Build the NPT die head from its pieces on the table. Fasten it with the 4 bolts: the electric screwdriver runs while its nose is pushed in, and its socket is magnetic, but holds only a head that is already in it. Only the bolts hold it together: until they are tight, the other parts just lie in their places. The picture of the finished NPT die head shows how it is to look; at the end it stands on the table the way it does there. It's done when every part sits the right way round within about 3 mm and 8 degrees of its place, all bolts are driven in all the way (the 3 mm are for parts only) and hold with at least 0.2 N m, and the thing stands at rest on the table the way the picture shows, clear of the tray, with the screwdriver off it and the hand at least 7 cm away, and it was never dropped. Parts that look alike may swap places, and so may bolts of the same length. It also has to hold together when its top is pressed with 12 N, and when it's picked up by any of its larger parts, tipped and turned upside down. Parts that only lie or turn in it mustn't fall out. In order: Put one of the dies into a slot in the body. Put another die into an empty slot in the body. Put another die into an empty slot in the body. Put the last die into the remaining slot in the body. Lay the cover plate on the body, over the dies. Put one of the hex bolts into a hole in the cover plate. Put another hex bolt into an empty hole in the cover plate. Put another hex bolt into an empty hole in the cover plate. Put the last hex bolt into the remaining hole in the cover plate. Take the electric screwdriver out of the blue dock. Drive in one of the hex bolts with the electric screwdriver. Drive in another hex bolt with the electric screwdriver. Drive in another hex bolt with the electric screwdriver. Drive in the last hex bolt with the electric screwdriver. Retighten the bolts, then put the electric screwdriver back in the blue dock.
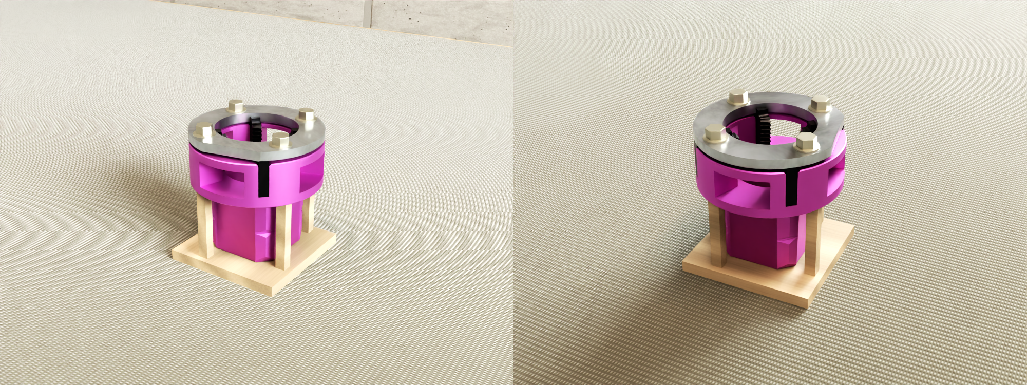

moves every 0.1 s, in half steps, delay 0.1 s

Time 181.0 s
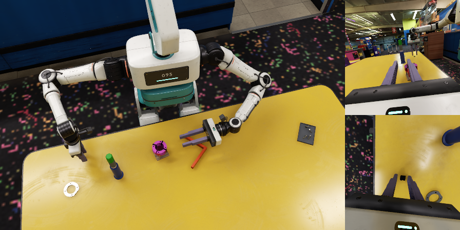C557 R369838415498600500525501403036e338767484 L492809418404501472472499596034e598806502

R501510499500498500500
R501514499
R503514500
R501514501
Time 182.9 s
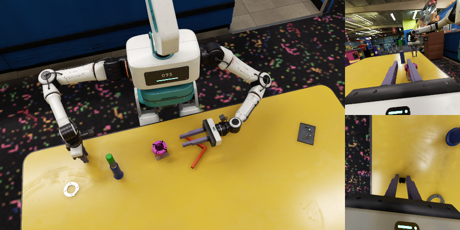C557 R370843415498600500526501403021e338767483 L492809418404501472472499596034e598806502

hold
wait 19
L500500500500500500488
R500496500 L494498500497500494500
R500486500 L487498502491502486500
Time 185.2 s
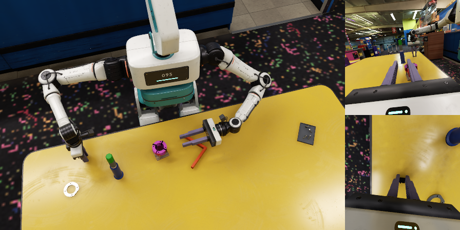C557 R370843415498600500526501403020e339767483 L492809418404501472472499596034e598806502

R501472501500498500500 L475496507485504472500
R504462501500494497500 L464494510479506458500
R513460501501486493500 L457492512474510452500
R521464503502476489500 L455494513471512446500
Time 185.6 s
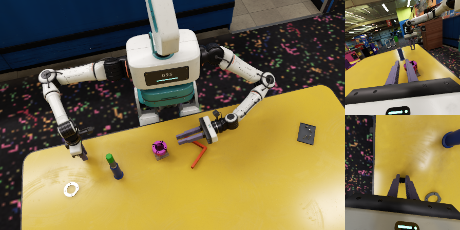C557 R370838415499600500528500404020e338767483 L486808419405518474476516596022e601798495

R533472506501466482500 L455492513468516443500
R546482509499452475500 L457490514469522439500
R554488512496442469500 L457490512471528437500
R557490512493440466500 L455488507471532437500
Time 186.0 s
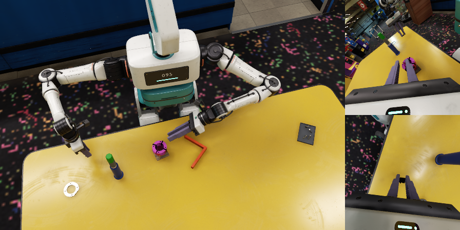C557 R378831416512599502552495415020e338767484 L475807423417551477502544590022e599784474

R556488513489440465500 L452488510475536439500
R556488511486440462500 L452486513481540439500
R556486511481440461500 L454484515485544440500
R556484511477442463500e500510503 L452482513488548442500
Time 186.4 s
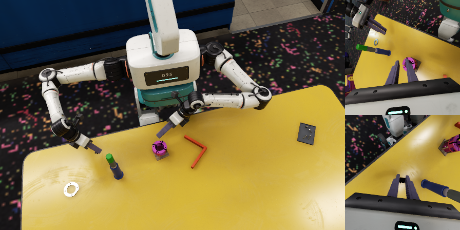C557 R391829419536593505581472449020e338767485 L465804425443581484548548573022e578768447

R557482512474446463500 L451482515491550445500
R560482512472446460500 L453482516498552446500
R560486515467448459500 L458484516501548452500
R559488513464452459500 L468490514503540462500
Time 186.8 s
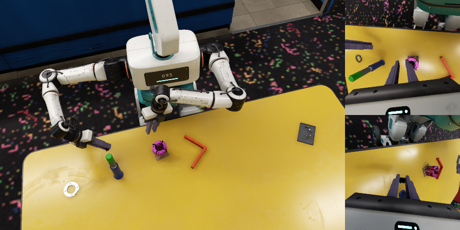C557 R405825421558581509581442494020e338768485 L455801429479597494587522543022e545750436

R557486512462456459500e500492500 L478496509503530473500
R556484511459458459500 L486502503502518483500
R554482509454460458500 L493506502501510493500
R553482511453464457500 L497506500
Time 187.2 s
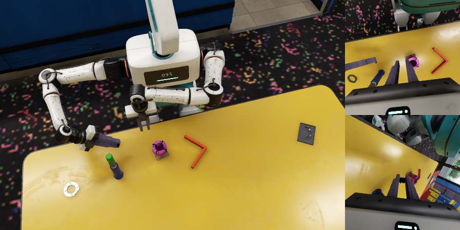C557 R418821424577563512554426539020e338767484 L450800431501600499598499521022e525743437

R553480511452468458500 L499504499
R553480511449472458500
R553480511447474457500
R551480512447478457500
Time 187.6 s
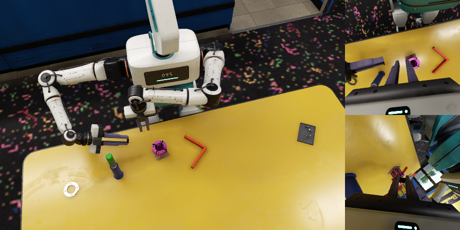C557 R430817426590540514516436575020e339766481 L450801431502600499598499519022e524744437

R550482511446484455500e507496466
R550484511444488457500e508502461
R546484509447490460500e511506459
R541484508456492465500 Le500494500
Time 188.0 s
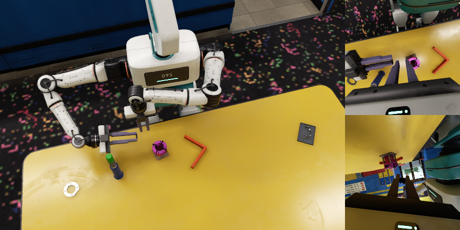C557 R442812429598515516489472595020e340765472 L450801431501600499598499520022e524745437

R537488507466496474500e513508466
R531494507478500485500 Le501496499
R520494505490500491500e503514497
R511494502 Le500494497
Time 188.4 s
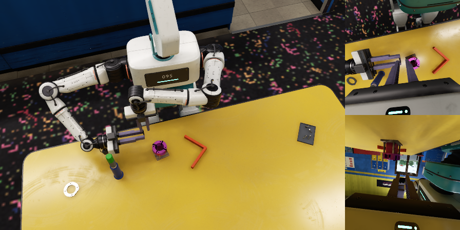C557 R450809431598500517483500598020e343765464 L450801431501600499598499520022e524745437

R506500500e499508504
R503500500499500501500 Le500494497
Re499508507
hold
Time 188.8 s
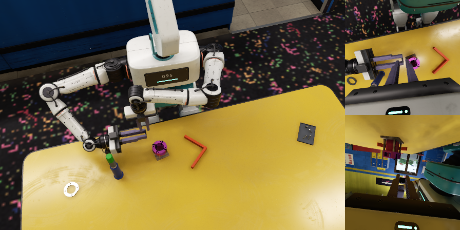C557 R452809431598499518482502598020e344765463 L450801431501600499598499520022e524744437

hold
L500498500
hold
hold
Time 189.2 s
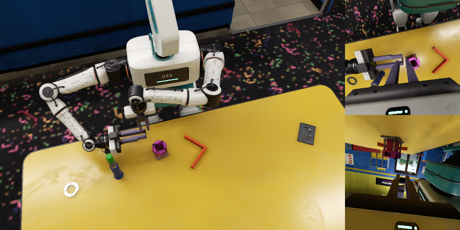C557 R452809431598499518482502598020e343766464 L450801431501600499598499520022e524745437

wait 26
L500504500
L500510500
L500518500
L500522500
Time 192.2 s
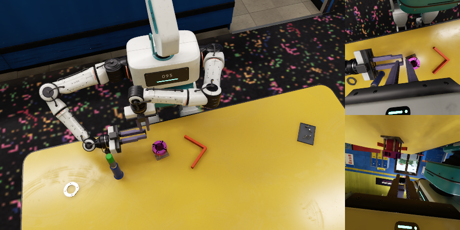C557 R452809431598499518482502598020e343766464 L450802431501600499598499520022e524745437

L500520500
L500516497
L500510497
L500506500
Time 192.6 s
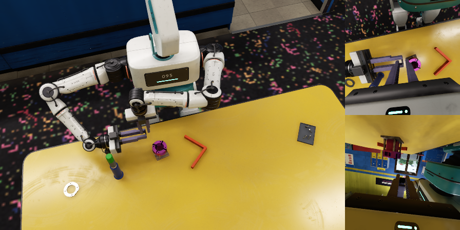C557 R452809431598499518482502598020e343766464 L450806431501600499598499520022e525748436

hold
hold
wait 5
L500500500499500499478
hold
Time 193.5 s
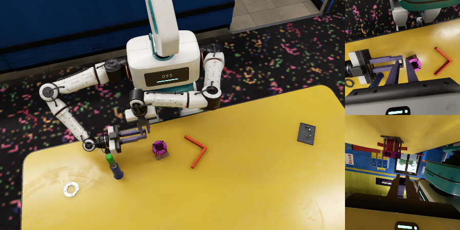C557 R452809431598499518482502598020e343766464 L450807431501600499598499520022e525748436

hold
hold
hold
hold
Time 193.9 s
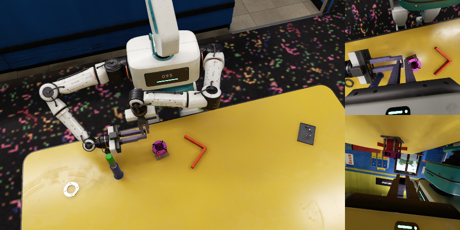C557 R452809431598499518482502598020e343766464 L450807431502600498598498520005e524748436

hold
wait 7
R500500500500498500515
R500500500500500500514
hold
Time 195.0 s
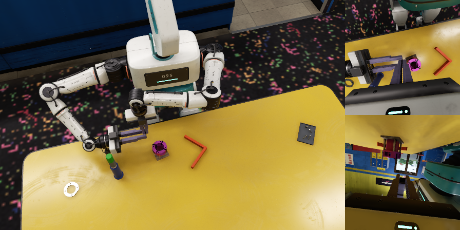C557 R452809431598499518482502598020e343766464 L450807431502600498598498520004e524748436

hold
hold
hold
hold
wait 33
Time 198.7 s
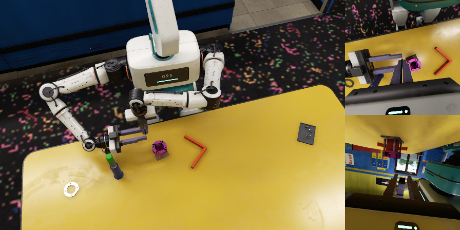C557 R452809431598499518482502598034e343766464 L450807431502600498598498520004e524748436

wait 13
R496498499 L503500500
R489494498 L509502502
R474492495499500507540 L514502502500506500500
R453494495496500516540 L520500499501514499500
R435498491494500524540 L521500498501528499500
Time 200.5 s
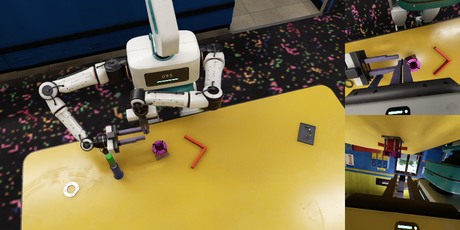C557 R449808430598501518482502598034e342766467 L451807431502600498598499518004e526748436

R419504485490498534540 L520504496500544500500
R407508480488498543539 L515506492500558500500
R397512473488498549500 L508504488500568500500
R395514466488498551500 L504504487500572500500
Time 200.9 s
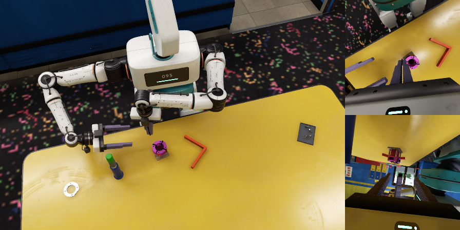C557 R432808427595527517481505598090e339767481 L456808431501600498599498485004e530750435

R401518460488498549500 L504506487500574500500e503504500
R406522454488498549500 L505506488499574499500
R406524449488496549500 L505506488499574499500
R409522443489496547500 L507506487500574500500
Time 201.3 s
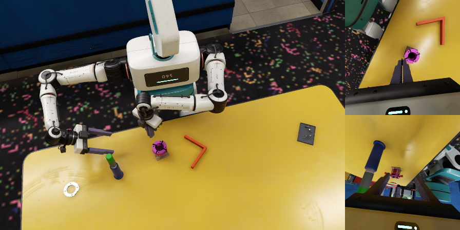C557 R409813419578561513479506598090e338767482 L457809428501600498575498434004e531752435

R413522438491498546500 L507506487500574500500
R418522435489496544500 L507508487499574501500
R421524430489496544500 L504508487499574501500
R423524427490496543500 L504508487499574499500e503502500
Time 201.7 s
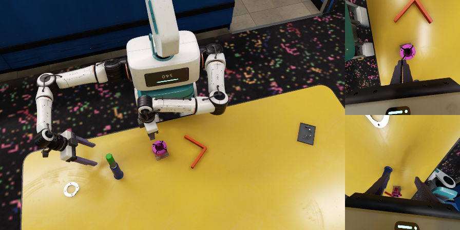C557 R389818406552585509475506597090e340764473 L459811425499600498528498404004e532755434

R426524427490496540500 L504508487499574499500
R430526425490496540500 L505506488500574500500
R435528423492498539500 L505506488500574500500
R442532427491498533500e528484447 L504506487499576499500
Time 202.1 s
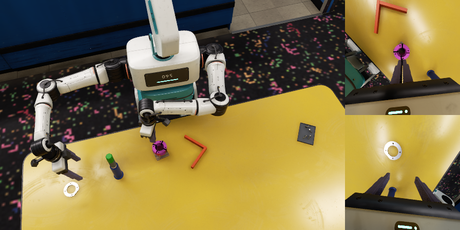C557 R372824390524597504472504596090e345760461 L460812422498600498471498404004e533757434

R452534440494496527500 L505504488499576499500
R467536453495496520500 L505506488500574500500
R483542471496498513500 L507508487500574500500
R494538486 L505506488500574500500
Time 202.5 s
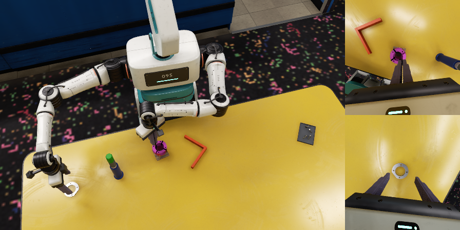C557 R360831376504600500470501595090e350758450 L461814419498600499423498436004e533758434

R498528496 L504504490497574500500e506498500
R500518500 L505506488497574500500
R500508500 L504508487500572500500
L504510487500564500500
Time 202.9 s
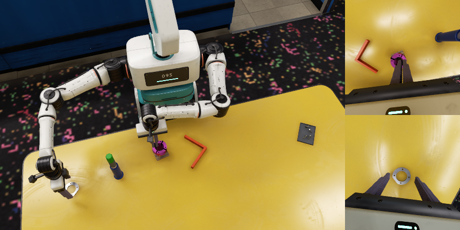C557 R359837375502600499470501595090e351759449 L462815416498600499401498488004e534759434

R499500499 L502512491499554499500
L501516496499540499500
L500518497500524500500
L501518499500510500500
